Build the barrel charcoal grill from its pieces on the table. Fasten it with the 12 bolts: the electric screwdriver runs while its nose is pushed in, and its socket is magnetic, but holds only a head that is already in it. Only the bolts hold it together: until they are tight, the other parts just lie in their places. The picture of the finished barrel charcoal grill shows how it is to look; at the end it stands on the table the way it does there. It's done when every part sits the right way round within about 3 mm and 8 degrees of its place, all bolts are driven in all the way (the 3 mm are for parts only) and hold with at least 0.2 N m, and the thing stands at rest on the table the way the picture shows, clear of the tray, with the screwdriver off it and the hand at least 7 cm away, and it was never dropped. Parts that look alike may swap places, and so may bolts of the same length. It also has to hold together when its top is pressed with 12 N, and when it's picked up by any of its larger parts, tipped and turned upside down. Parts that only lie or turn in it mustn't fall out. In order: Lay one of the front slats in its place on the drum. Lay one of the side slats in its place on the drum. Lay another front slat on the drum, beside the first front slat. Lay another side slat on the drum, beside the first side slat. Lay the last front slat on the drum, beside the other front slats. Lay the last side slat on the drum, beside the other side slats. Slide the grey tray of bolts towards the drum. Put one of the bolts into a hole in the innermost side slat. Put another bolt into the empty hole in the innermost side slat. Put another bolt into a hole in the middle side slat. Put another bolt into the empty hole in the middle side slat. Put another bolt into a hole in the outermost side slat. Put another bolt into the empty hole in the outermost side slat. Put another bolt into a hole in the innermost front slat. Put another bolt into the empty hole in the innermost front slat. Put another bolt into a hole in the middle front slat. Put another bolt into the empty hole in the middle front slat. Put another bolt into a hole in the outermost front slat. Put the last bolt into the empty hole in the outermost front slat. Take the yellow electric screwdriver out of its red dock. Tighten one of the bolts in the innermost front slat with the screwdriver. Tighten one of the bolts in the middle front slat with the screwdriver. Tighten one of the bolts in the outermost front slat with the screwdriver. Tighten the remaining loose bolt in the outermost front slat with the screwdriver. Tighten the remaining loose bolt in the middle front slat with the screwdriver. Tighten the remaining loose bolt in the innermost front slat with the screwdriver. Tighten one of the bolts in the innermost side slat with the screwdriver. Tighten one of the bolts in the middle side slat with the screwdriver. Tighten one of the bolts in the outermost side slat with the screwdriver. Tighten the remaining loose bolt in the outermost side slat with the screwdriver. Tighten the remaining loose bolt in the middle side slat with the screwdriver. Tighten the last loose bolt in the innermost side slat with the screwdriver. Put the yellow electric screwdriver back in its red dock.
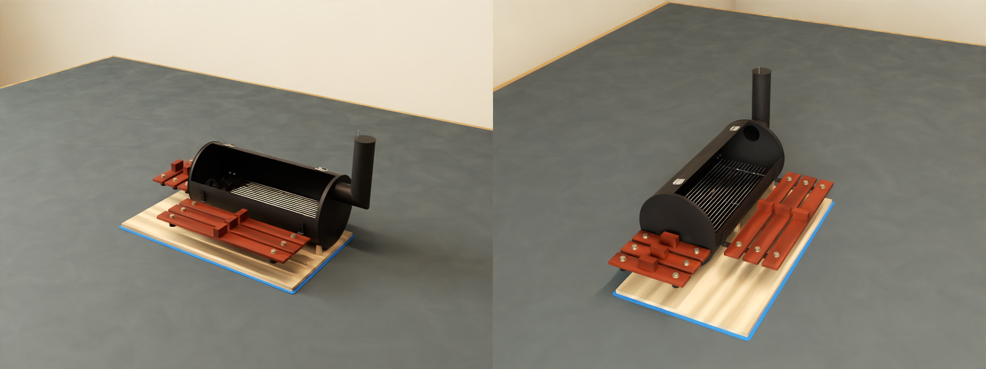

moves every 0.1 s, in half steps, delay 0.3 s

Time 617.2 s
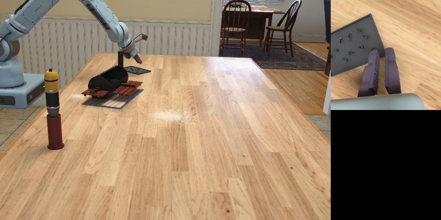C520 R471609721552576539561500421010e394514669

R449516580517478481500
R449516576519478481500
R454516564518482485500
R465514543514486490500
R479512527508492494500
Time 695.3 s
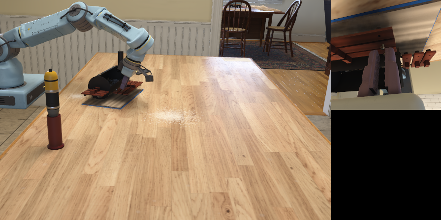C520 R459610611466593513473503404010e414548654

R540454563497460474500
R543458577499456470500
R543466585503454470500
R541472589505454470500
R537476593507454470500
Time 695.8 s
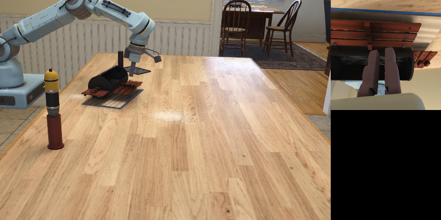C520 R469598626486599502507503400010e409533669

R533482597509456472500
R532488603513456474500
R528492603515454473500
R525496601517454475500
R521500601519456477500
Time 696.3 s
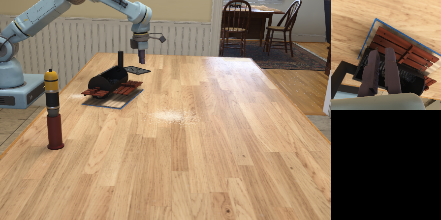C520 R478593649509599507546502411010e402523678

R522508605521454477500
R514512604523454479500
R509516602525454483500
R503520602528454485500
R499526602530454489500
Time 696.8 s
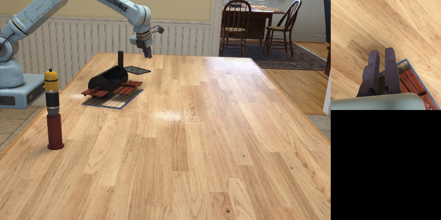C520 R485593678523592531580501439010e398518680

R495530598530456491500
R489536596530456493500
R485542593530454495500
R481546587530454497500
R479548577528458499500
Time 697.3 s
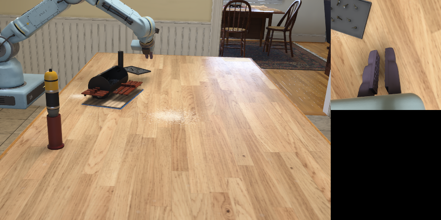C520 R485600706513577562598501479010e403525676

R478546565526462501500
R484538547520470503500
R489530530514480504500
R493516516508490502500
hold
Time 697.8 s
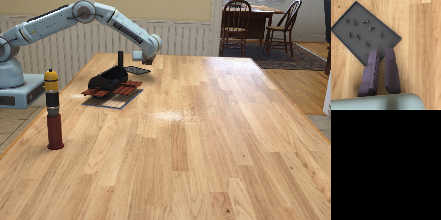C520 R479612727485559580598500518010e414543675

hold
R500500500500500500500
hold
hold
hold
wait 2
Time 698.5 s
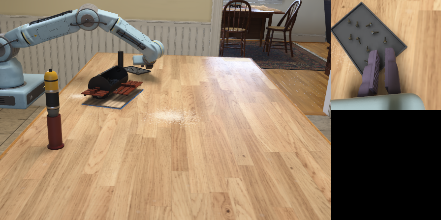C520 R478615730479554581597500525010e417550676

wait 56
R500502502
R498512514
R493530536
R490538546
R489528534
R496512514
hold
R500500500
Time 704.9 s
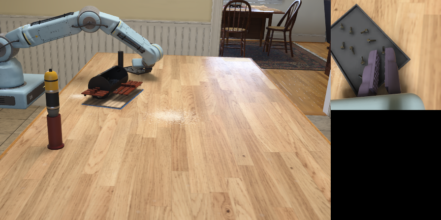C520 R476622738479554581597500525010e418553680

hold
hold
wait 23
R500500500500500500497
hold
hold
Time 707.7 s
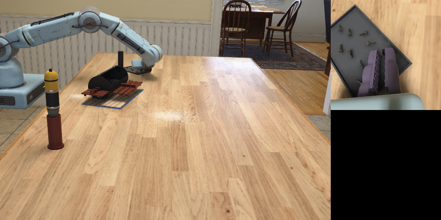C520 R476622738479554581597500525010e418553680

R500500500500500500497
hold
hold
hold
hold
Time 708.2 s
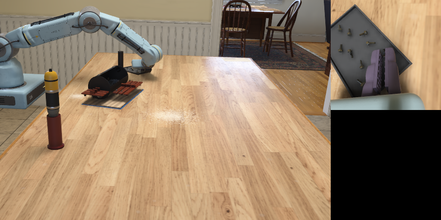C520 R476622738479554581597500525006e418553680

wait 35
R500496500
R500488500
R500480498498502500500
R500482494496508500500
R502482486490516498500
R505476470482526497500
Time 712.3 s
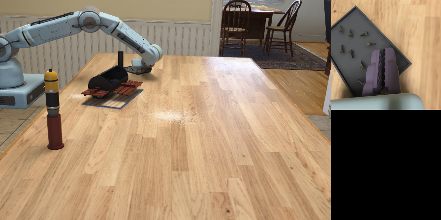C520 R476621738479554581597500525006e418553680

R504470456476536497500
R502472438472544499500
R502474428468548503500
R503478424468550505500
R501482422468550507500
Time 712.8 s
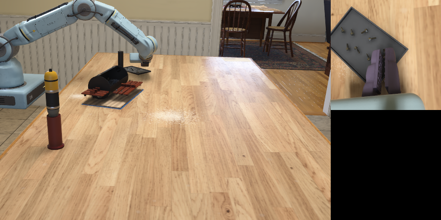C520 R477615732496565576600500505006e412538680

R501482418468550511500
R499482418468550513500
R499486418471550517500
R497490418473550519500
R493492416475550523500
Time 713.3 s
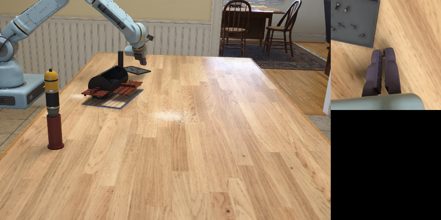C520 R477609711522584549591501459006e399520686

R491494418477548525500
R493494418479550527500
R493494420481550529500
R491496420483550531500
R491498420485550533500
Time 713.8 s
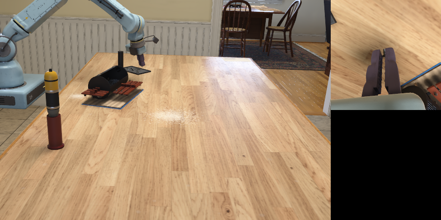C520 R476605688520597516562501422006e396519696

R489500420489550532500
R487502422495548532500
R487508422497550534500
R490514430499548532500
R492520444503542528500
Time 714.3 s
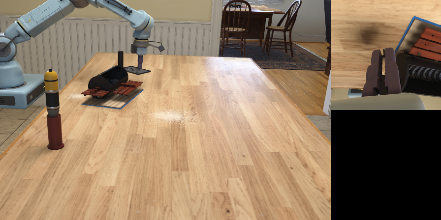C520 R473604664491600499514500401006e407532693

R495520458503534522500
R495518474503524516500
R496512486502514510500
R498506494
hold
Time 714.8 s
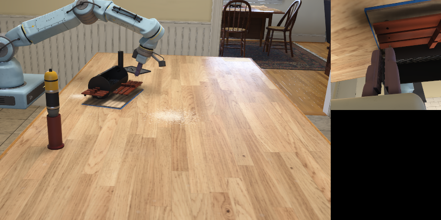C520 R471608649468594507477500403006e415545680

hold
hold
hold
hold
hold
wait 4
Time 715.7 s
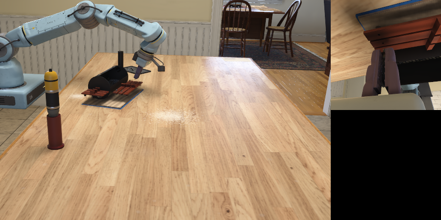C520 R470609647464593510472499404006e416548677

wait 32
R500502500
R498510502
R496516502
R498514502
hold
hold
hold
hold
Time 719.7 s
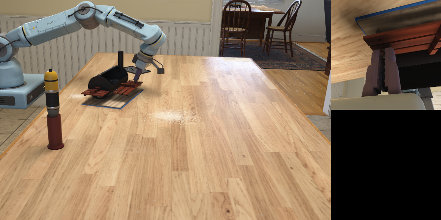C520 R470612647464593510472499404006e417549678

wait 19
R500504500
R500508500502500500500
R500508500
hold
hold
hold
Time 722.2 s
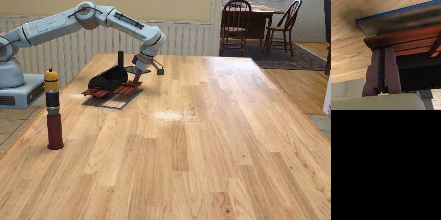C520 R470613648464593511471500404006e417549677

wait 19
R500500500500500500504
hold
hold
hold
hold
hold
